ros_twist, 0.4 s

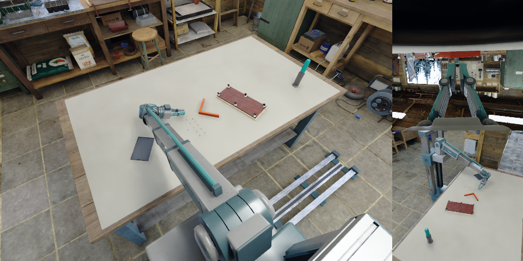R 743 -231 37, -18 -91 -37, 98 -19 0, 6. Base. Camera 18 130 902, 51 -33 -79, -54 -84 0

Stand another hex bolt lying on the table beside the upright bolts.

twist: {linear: {x: -0.033, y: 0.003, z: 0.033}, angular: {x: 0.26, y: -0.05, z: -0.01}}
gripper: {position: 0.000}
cmd_vel: {linear: {x: 0.000, y: 0.000}, angular: {z: 0.000}}
